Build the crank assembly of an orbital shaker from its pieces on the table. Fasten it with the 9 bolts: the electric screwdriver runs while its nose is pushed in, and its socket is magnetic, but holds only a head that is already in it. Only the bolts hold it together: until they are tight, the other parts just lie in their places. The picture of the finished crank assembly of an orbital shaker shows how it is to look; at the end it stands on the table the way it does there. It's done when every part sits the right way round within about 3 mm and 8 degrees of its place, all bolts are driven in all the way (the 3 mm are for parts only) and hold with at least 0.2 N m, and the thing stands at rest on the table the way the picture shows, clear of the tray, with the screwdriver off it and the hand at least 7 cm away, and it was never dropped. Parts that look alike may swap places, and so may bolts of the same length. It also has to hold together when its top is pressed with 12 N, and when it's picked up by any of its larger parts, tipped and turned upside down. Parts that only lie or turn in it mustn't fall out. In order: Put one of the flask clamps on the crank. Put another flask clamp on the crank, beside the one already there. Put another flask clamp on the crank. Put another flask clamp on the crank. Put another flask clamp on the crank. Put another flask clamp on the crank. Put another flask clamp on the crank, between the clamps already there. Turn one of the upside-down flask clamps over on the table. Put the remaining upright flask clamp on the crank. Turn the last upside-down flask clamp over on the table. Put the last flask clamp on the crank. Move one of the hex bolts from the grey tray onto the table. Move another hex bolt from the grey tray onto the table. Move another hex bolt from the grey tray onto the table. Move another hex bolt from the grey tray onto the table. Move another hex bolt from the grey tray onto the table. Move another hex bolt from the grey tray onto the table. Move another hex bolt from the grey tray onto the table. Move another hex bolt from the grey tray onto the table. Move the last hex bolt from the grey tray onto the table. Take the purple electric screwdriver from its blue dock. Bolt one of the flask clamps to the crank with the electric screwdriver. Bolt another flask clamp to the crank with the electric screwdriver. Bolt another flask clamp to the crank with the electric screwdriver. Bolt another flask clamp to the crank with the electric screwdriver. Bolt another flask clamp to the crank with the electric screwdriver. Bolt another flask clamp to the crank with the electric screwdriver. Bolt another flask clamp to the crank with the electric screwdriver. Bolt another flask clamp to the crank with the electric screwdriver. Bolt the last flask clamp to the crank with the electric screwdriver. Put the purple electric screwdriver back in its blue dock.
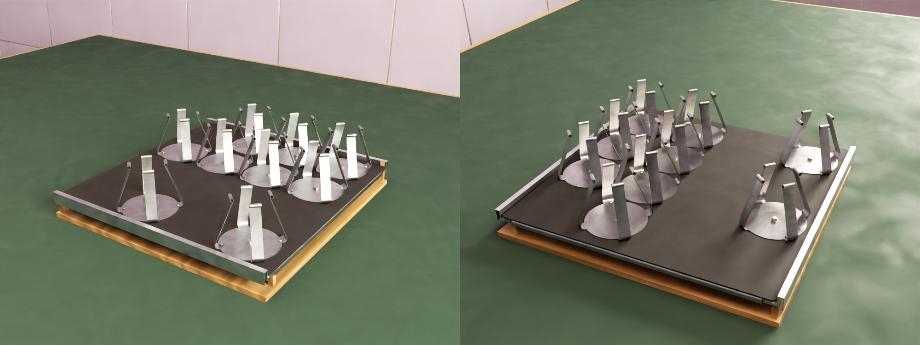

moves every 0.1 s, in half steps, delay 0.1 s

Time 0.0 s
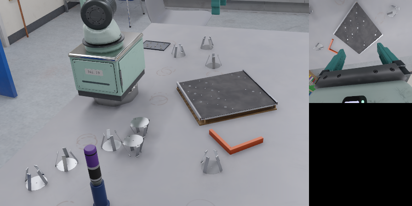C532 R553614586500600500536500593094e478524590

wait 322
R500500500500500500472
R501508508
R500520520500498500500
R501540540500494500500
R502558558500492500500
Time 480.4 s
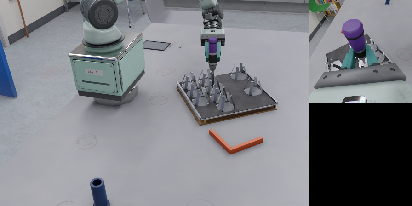C532 R547663582489550414401500513032e515563625

R498512502
R500510500
R502508500
R500504500
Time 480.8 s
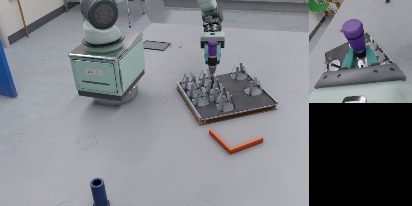C532 R547666582489550414401500513032e516564625

hold
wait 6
R502500500
R502502498
R504504496
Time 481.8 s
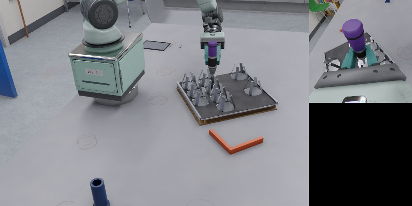C532 R547666582489550414401500513032e516565625

R504504498
R502504502
R498502504
R496502504
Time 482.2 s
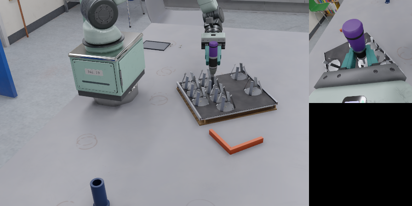C532 R548666582488549414401499513032e517565626

R496502502
R496502498
R500502496
R502502496
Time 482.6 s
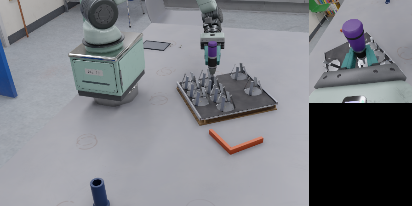C532 R547666582489550414401500513032e516565626

R504502498
R504502502498500500500
R502502504
R500502504
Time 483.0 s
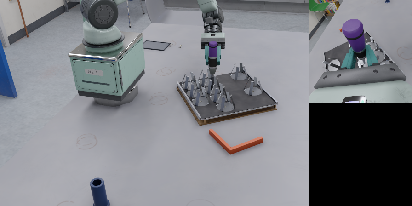C532 R547666582488550414401499513032e517565625

R498500500
hold
R500502498
hold
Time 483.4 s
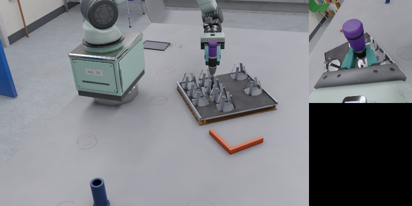C532 R547666582489549414401500513032e517565626

hold
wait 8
R500504500
R500506500
hold
